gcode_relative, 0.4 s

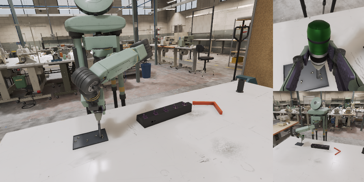R 596 -130 115, -64 16 -75, 25 97 0, 37. Base. Camera 1264 -205 429, -87 36 -34, 40 92 -6

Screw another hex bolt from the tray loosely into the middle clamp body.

G91 G1 X-0.3 Y-1.5 Z4.9 A0.0 B0.0 C0.0 S20.3
